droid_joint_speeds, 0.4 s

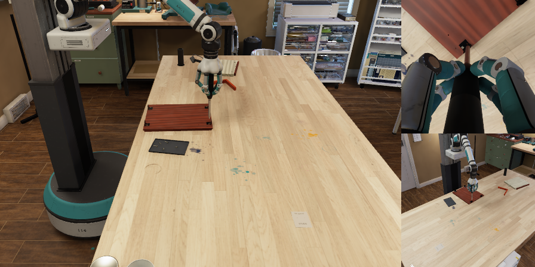R joints 21 60 64 -1 55 -18, 694 -248 929, -1 -1 -100, 100 -4 -1, 25, tips 0 -20 145, 17 -5 146, 10 16 146, -13 18 146, -22 -6 146. Torso joints 775. Base. Camera 683 -1569 1505, -2 86 -52, 100 2 0

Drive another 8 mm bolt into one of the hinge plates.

[0.00, 0.00, 0.04, -0.01, -0.05, 0.00, 0.93, 0.000, 0.000, -0.002, 0.000, 0.000, 0.000, 0.000, 0.000, 0.000, 0.000, 0.000, 0.000, 0.003, -0.003, -0.003, 0.000, 0.000, 0.000, 0.000]
